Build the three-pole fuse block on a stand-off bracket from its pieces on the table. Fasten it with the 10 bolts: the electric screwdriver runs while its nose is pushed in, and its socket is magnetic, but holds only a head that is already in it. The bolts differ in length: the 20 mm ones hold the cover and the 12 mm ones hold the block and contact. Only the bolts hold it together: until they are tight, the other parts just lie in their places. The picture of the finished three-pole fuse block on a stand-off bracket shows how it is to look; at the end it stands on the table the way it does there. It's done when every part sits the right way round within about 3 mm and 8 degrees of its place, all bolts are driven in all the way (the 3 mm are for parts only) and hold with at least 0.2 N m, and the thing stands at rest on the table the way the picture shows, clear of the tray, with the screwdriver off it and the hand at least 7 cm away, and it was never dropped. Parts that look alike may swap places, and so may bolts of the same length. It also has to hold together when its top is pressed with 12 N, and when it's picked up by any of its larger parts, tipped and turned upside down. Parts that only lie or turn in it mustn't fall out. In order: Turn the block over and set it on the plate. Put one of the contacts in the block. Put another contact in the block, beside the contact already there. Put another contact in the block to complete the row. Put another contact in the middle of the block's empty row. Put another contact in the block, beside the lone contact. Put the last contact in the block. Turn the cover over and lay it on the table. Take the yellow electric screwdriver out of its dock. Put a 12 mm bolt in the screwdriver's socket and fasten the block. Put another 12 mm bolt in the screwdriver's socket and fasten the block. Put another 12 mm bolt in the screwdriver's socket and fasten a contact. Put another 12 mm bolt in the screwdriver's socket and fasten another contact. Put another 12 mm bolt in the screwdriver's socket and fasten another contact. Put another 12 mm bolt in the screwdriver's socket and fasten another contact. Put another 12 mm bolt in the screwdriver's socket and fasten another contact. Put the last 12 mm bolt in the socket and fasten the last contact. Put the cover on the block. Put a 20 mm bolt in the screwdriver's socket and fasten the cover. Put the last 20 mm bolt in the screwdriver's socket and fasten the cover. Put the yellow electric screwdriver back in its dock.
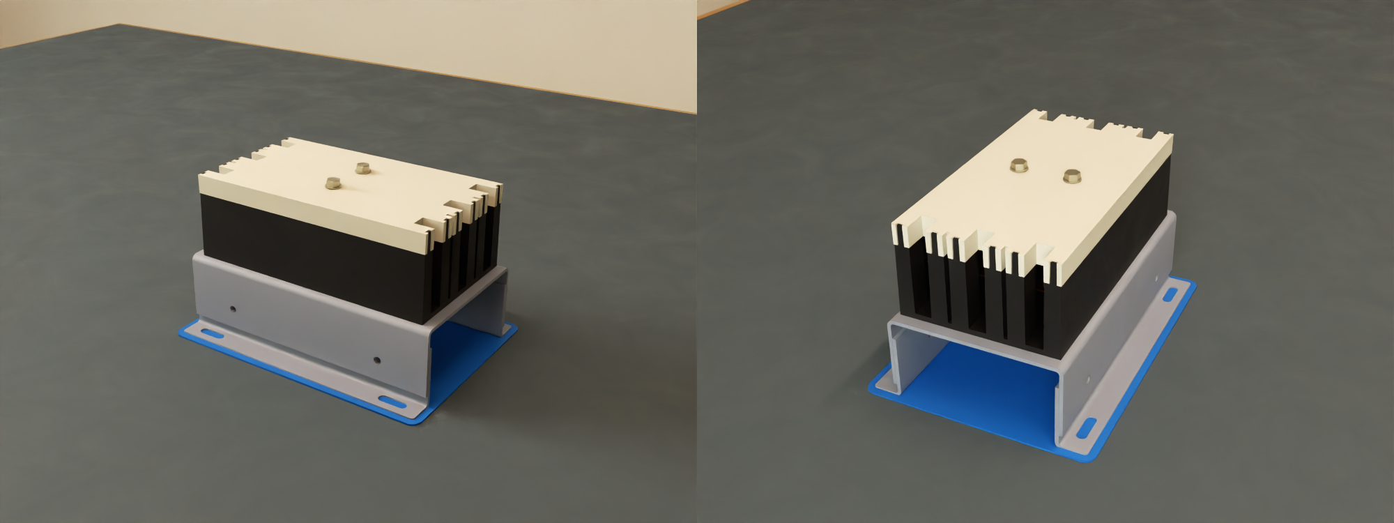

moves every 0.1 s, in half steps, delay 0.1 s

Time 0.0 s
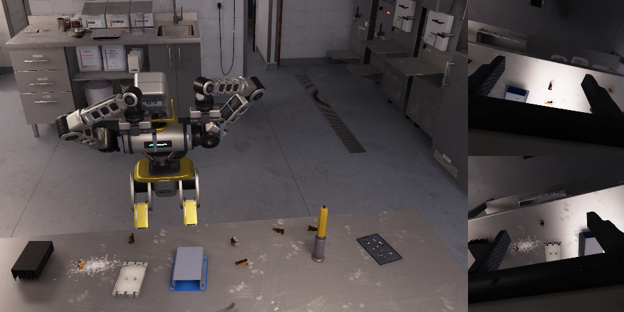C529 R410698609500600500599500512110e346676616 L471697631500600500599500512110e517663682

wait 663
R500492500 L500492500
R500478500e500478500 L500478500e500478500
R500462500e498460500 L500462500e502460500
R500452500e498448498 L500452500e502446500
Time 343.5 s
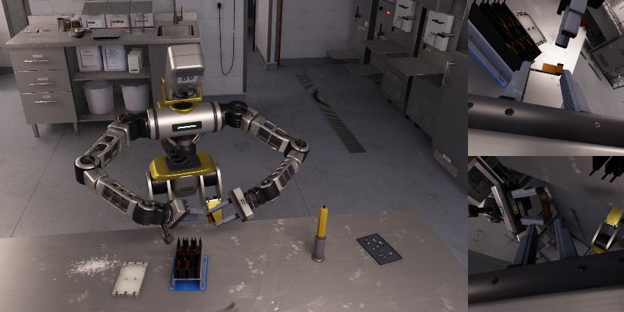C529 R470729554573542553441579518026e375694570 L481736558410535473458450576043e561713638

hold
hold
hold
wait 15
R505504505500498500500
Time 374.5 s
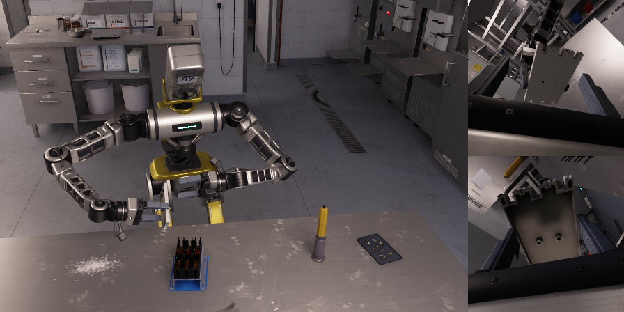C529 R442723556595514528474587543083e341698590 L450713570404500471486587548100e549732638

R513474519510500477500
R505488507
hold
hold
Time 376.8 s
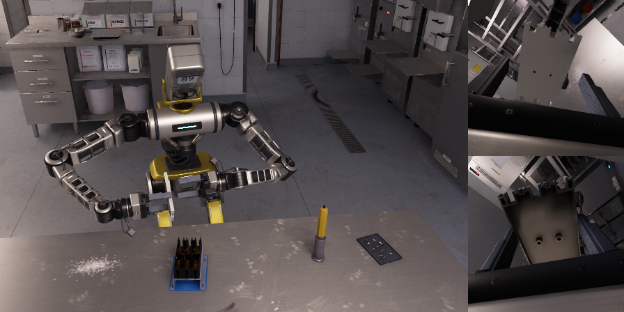C529 R445718559596500528486587548083e341700591 L449713569404500472486587548100e548732636

R500500500 L461502489
L469500490
L477500494
L483500495
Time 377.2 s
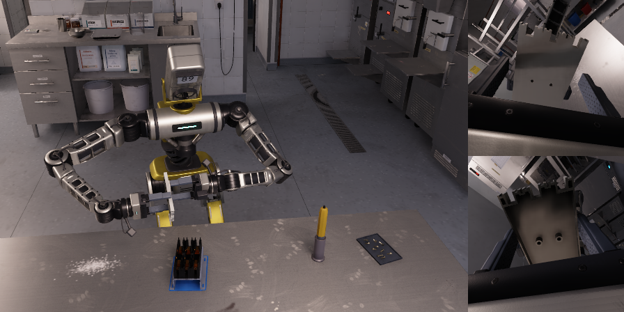C529 R445718559596500528486587548083e341700591 L442714567404500472486587548100e543732631

hold
hold
L500500500
hold
L500500500498502500460
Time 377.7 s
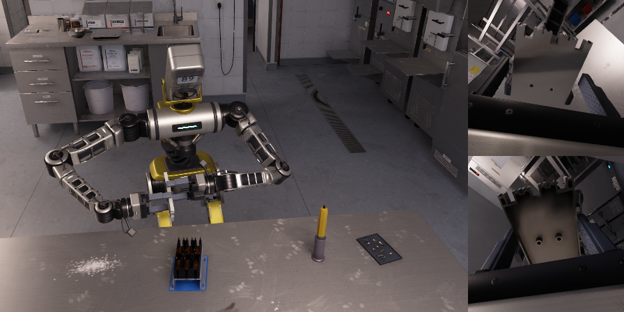C529 R445718559596500528486587548083e341700591 L440714566404500472486587548100e543732630

L500500500498502500460
L500500500500500500460
L500500500500500498490
L500500500500500498490
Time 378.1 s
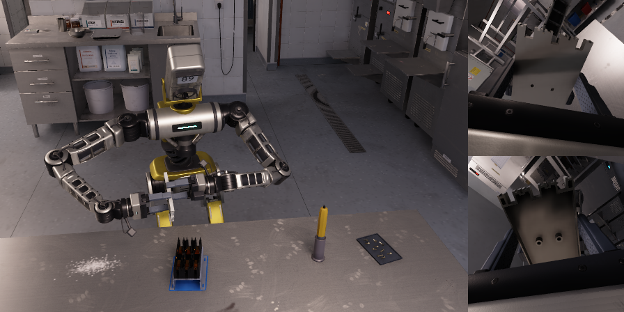C529 R445718559596500529486587548083e341700591 L440714566404500473487587547083e543732630

L500502500500500500490
hold
hold
hold
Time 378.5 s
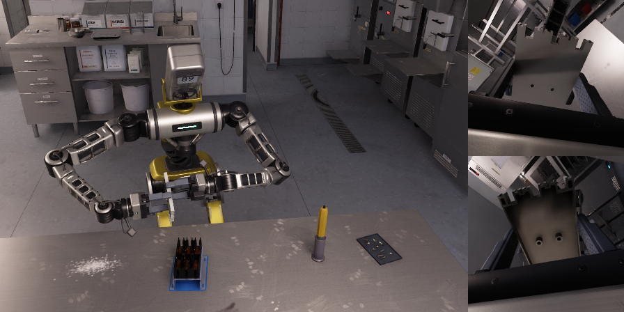C529 R445718559596500529486587548083e341700591 L440714566404500473487587547083e543732630

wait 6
R500500500500500500516
hold
hold
hold
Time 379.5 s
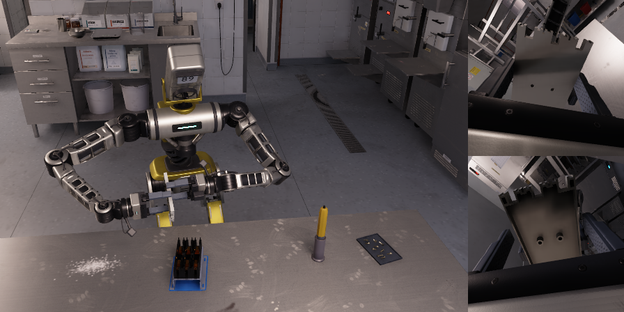C529 R445718559596500529486587548099e341700591 L440714566404501473487587547083e543732630

hold
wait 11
R485498495 L517508505499500492500
R463498489 L541520512497500481500
R452498487 L559540513494504464500
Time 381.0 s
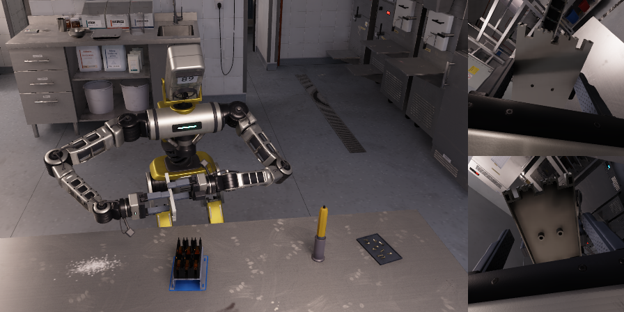C529 R441718558596500528486587548099e339699592 L444716567404507472493588547083e547730632

R452500487 L567562510490506443500
R459500488 L572576509488510431500
R469500492 L576582508489514427500
R481500494 L578582508493516428500
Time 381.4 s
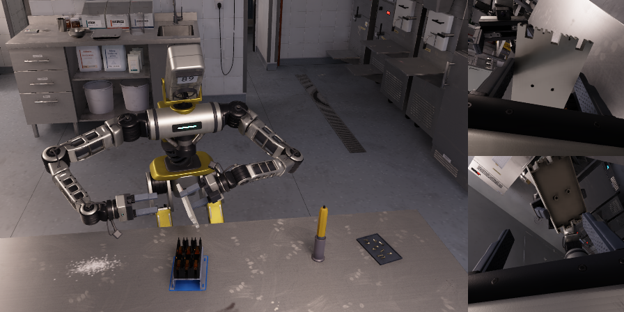C529 R432718556596500528486587548099e337698595 L459731570415547477537585538083e556717632

R489500494 L577580510493520428500
R494498497 L579578511497524428500
L581574511499526429500
R500500500 L583572511503528429500
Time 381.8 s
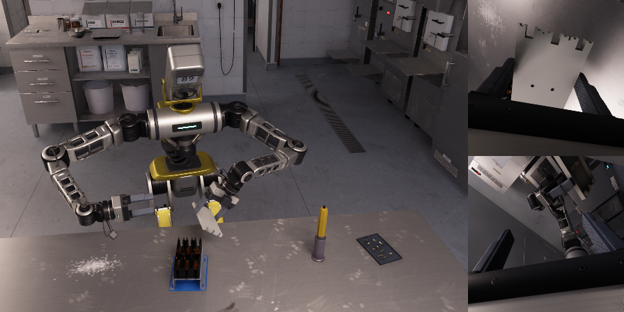C529 R430718555596500528486587548099e336698595 L476748572448584486580554526083e557707629

L582570509504530432500
L576570506508530436500
L568570506511528443500
L550564505509520461500
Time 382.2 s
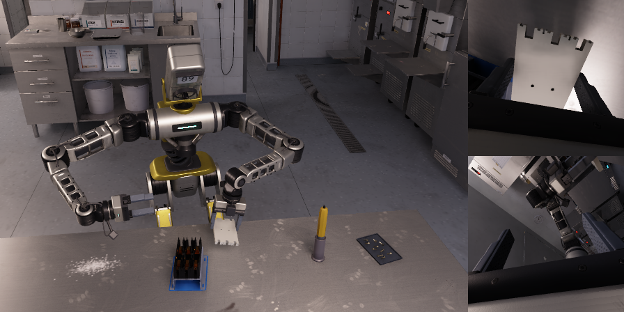C529 R431718555596500528486587548099e337698595 L493763573490600498599510507083e552703622

L526558503504510478500
L508550501501504492500
L500538502
L498524502
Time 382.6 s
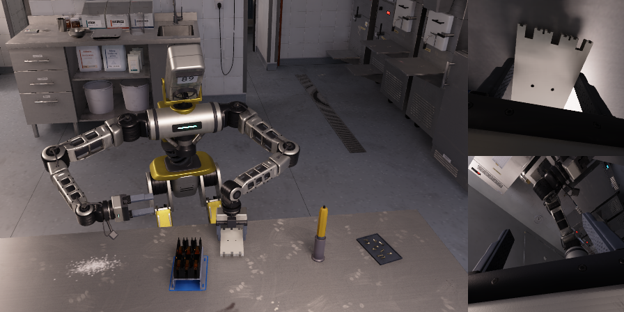C529 R431718555596500528486587548099e337698595 L496774574500600501600500502083e550707620

L498516500
L500508500
hold
hold
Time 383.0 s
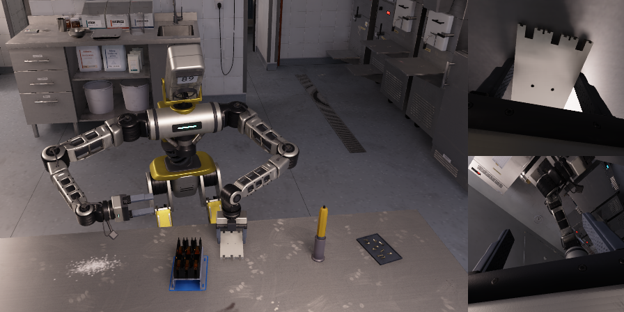C529 R431718555596500529486587548099e337698595 L496776574500600500600500502083e550708620

L500500500
hold
L500500500500500500517
hold
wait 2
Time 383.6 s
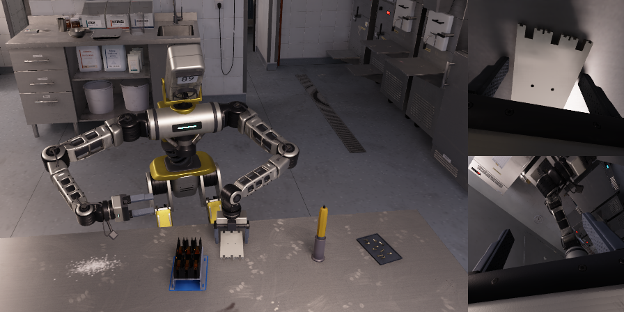C529 R431718555596500529486587548099e337698595 L496776574500600500600500502100e550708620

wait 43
R500484500 L500486500
R500460500 L500466502
R500434502 L502454500
R498418500 L502454500
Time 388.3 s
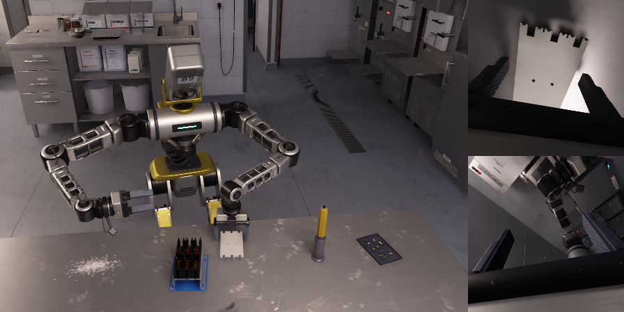C529 R431710555596500528486587548099e335696596 L496770574500600500600500502100e551705620

R498414500 L500468500
R500418502 L500486500
R500430502
R500442498e500480500 L500500500
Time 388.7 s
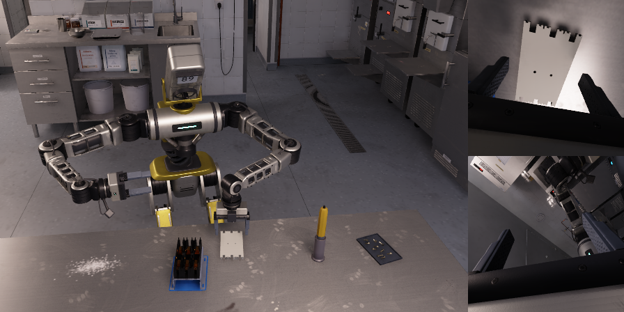C529 R430693555596501528485587548099e334692597 L496766574500600500600500502100e551703620

R498462498
hold
R500500500
hold
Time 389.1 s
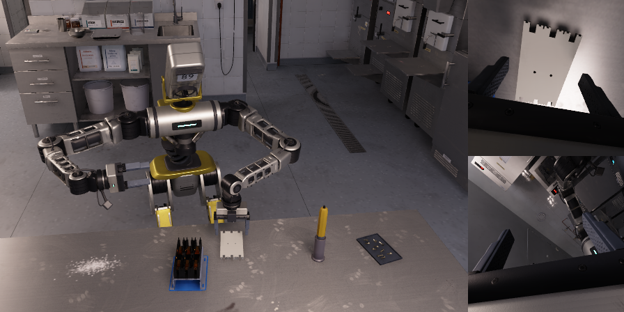C529 R430688555596500528486587548099e334690597 L496766574500600501600500502100e551702620

hold
hold
R502500498 L502500500 B500500504
R509500498500498500500 L508500503500498500500 B500500510
R516500499500496500500 L515500509500496500500 B500500518
